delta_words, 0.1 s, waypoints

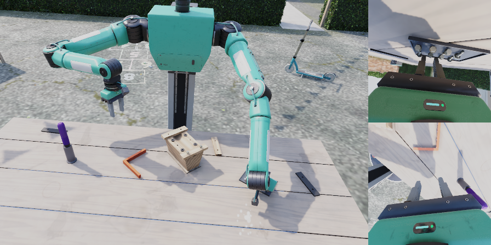R -279 648 956, 1 100 0, -56 0 -83, 46. L 406 870 772, 46 65 61, -80 0 61, 20. Base. Camera 1659, 2 59 81, 100 -4 0

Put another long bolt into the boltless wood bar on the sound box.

R right 0 L left 1 down 10 ccw 1 close 1 B500500500
